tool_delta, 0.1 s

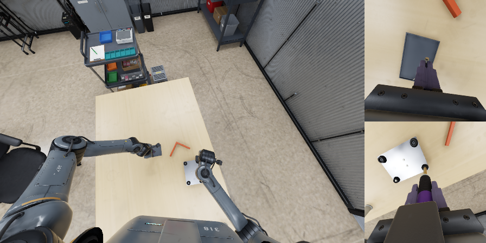R 123 847 54, -1 100 0, 8 0 100, 29. L -233 976 122, 9 99 5, 24 3 -97, 3. Base. Camera 1055, 0 93 36, 100 0 0

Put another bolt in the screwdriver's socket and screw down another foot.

R498499505500499500471 L543529501503514495497 B500500500
